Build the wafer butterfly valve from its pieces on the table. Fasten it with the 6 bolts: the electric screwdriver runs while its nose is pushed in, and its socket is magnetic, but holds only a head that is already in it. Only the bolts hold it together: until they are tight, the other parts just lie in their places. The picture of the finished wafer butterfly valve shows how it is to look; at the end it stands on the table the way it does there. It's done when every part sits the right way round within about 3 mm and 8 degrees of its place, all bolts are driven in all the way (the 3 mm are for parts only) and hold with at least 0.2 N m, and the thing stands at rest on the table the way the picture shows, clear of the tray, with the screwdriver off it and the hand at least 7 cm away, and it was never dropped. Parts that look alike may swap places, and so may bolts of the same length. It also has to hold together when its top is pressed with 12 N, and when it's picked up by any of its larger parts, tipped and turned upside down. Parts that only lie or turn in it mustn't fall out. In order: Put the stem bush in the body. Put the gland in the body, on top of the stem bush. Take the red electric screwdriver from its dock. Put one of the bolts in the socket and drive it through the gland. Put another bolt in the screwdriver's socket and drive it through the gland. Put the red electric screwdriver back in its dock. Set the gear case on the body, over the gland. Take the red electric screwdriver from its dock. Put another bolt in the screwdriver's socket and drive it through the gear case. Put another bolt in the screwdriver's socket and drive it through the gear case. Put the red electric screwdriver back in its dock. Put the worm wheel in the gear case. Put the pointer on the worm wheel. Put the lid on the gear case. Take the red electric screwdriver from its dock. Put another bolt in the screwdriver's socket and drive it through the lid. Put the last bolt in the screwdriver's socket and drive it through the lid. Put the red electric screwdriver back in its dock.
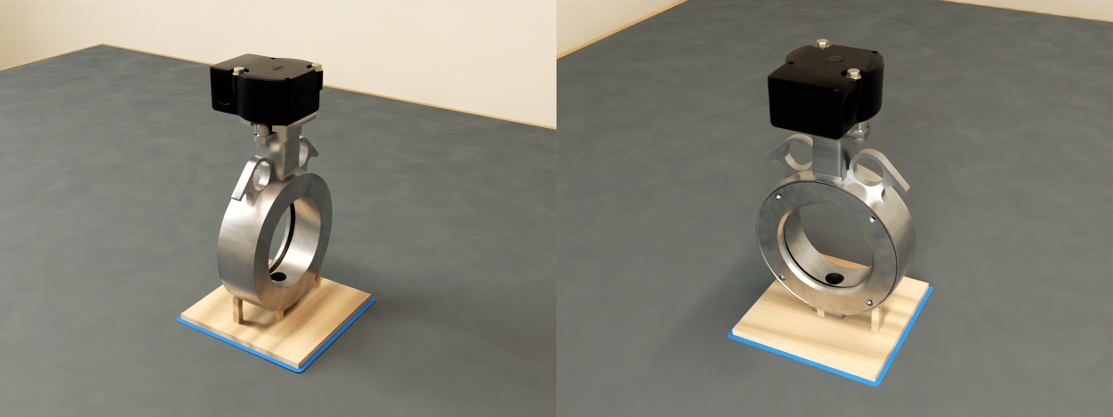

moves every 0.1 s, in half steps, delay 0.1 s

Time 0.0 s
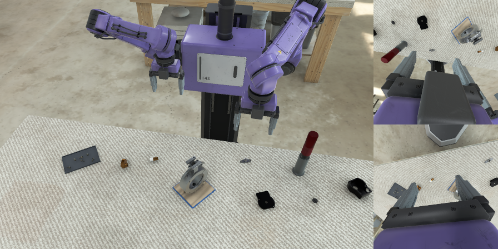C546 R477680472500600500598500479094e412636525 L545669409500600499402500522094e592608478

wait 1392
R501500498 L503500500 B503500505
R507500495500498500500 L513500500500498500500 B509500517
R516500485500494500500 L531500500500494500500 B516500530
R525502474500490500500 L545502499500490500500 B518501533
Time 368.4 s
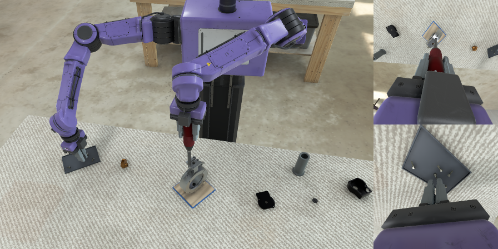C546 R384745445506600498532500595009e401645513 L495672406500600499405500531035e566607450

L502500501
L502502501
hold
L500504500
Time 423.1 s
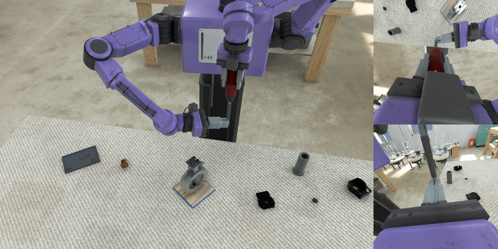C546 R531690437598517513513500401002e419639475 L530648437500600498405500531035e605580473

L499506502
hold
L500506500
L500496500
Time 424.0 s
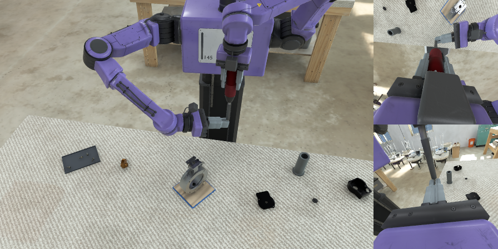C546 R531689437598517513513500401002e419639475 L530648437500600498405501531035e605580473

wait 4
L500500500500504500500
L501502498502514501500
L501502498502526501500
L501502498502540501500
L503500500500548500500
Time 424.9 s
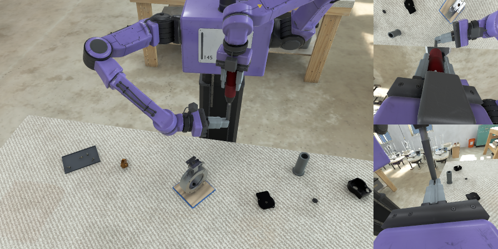C546 R531689437598517513513500401002e419639475 L530649437500600499407500538035e605580472

L502498501499554502500
L502498501499556502500e516520472
L499496502500556500500
L500496500500556500500
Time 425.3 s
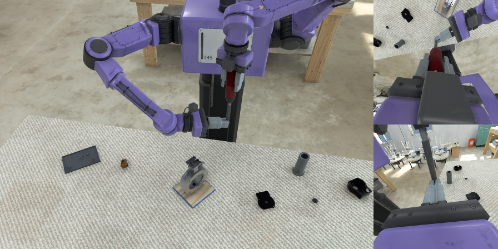C546 R531689437598517513513500401002e419639475 L530649437499600499421500561035e608583468

L500498500500556500500
L500498500500558500500
L500498500500558500500
L500498500500558500500e511526472
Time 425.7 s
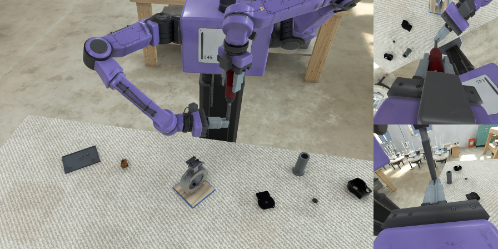C546 R531689437598517513513500401002e419639475 L530649437499600499442500581035e609586465

L500498500500556500500
L500498500500556500500
L500498500500556500500
L500496500500548500500
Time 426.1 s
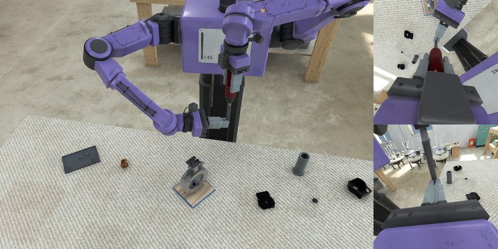C546 R531689437598517513513500401002e419639475 L530649437499600500471500596035e611590460

hold
hold
hold
L500498503497504500500
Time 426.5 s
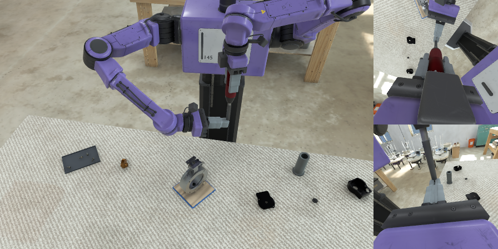C546 R531689437598517513513500401001e419639475 L530649437499600500484499599035e611591459

hold
hold
hold
hold
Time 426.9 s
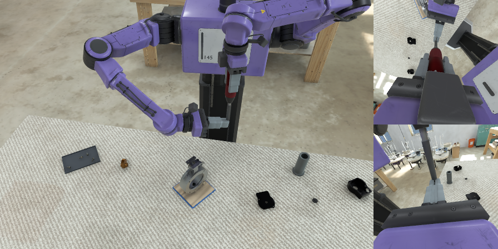C546 R531689437598517513513500401001e419639475 L530649437499600500486500599035e611591459

hold
hold
hold
hold
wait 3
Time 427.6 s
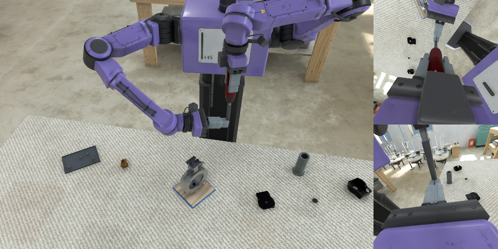C546 R531689437598517513513500401001e419639475 L530649437499600500486500599035e611591459

hold
hold
hold
hold
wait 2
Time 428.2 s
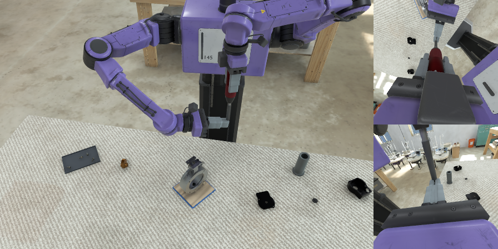C546 R531689437598517513513500401001e419639475 L530649437499600500486500599035e611591459

hold
hold
hold
hold
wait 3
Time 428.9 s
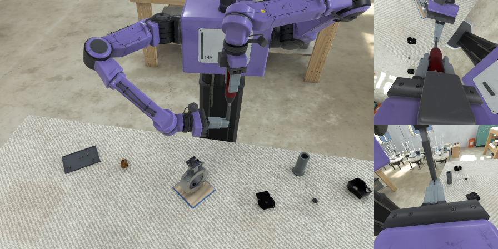C546 R531689437598517513513500401001e419639475 L530649437499600500486500599035e611591459

hold
hold
hold
hold
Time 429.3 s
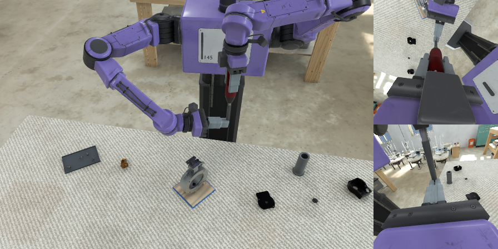C546 R531689437598517513513500401001e419639475 L530649437499600500486500599035e611591459

hold
hold
hold
hold
hold
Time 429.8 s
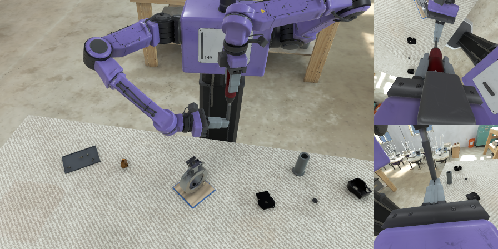C546 R531689437598517513513500401001e419639475 L530649437499600500486500599035e611591459

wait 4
R500502500500500500516
hold
hold
hold
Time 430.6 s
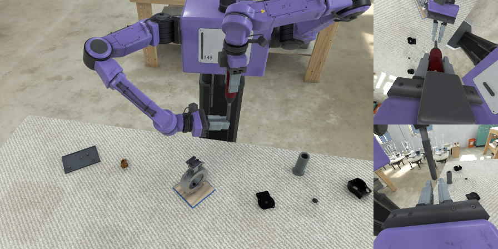C546 R531690437598517513513500401017e419639475 L530649437499600499486501599035e611591459

hold
R496498502
R492496501
R474494499 L500492500
R454490495 L500488500
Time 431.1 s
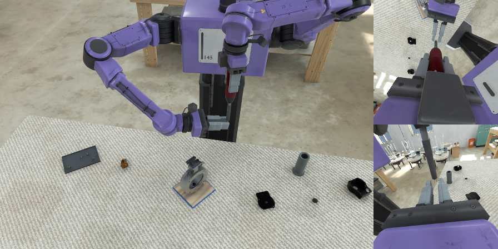C546 R529689437598517513513500401017e418639475 L530649437499600499485500599035e611591459

R428486491 L495482496500494500500
R404482486 L489480491500486500500
R384478485 L473490477500468500500
R368476485 L457506461500450500500e446494493
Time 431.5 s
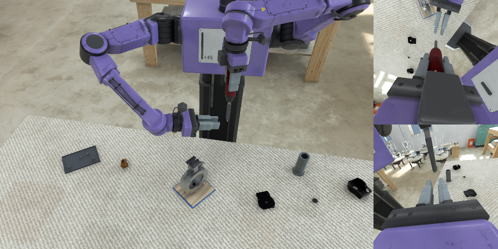C546 R518687435598517512513500401017e414636481 L529647436499600499480500598035e610590460

R368476485 L439528445500430500500
R377478484 L428546436500416500500
R401484486 L422556431500410500500
R428488491 L424556432499410502500
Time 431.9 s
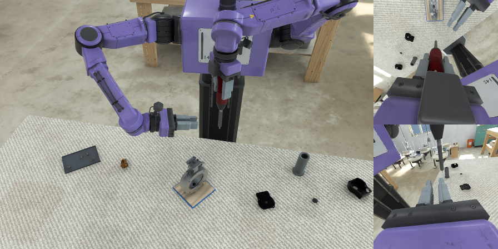C546 R501684433598517512512500401017e409635489 L521651429499600500450500587035e601589458

R456494496 L429552439499418502500e405518488
R477496499 L436544445499426502500
L444538452499436502500
L450534454499442502500
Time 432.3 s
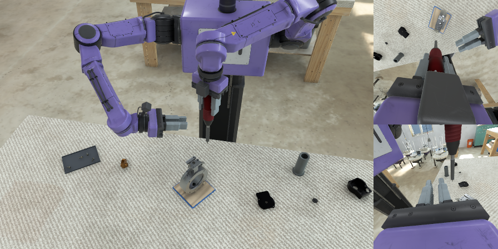C546 R494683432598517513513500401017e408635492 L510659419499600500419500559035e586591456

L457532461499450502500
L463534466499458502500
L475530476499470502500
L486524485500480500500
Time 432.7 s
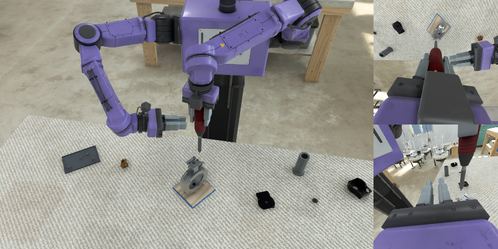C546 R493683432598517513513500401017e408635492 L504664413499600499407499537035e577595455

L494514492
hold
hold
hold
